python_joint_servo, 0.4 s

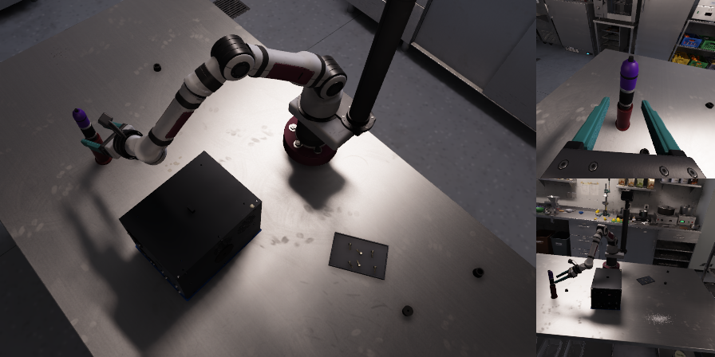R joints 15 49 89 -106 59 -65, 490 -323 157, 21 -86 -47, -97 -23 0, 58. Camera 618 413 1078, -35 -33 -88, -73 68 4
arm.servo_j([0.258, 0.863, 1.556, -1.843, 1.038, -1.128])
arm.gripper.move(0.058)

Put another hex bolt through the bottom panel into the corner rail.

arm.servo_j([0.241, 0.848, 1.580, -1.842, 1.051, -1.120])
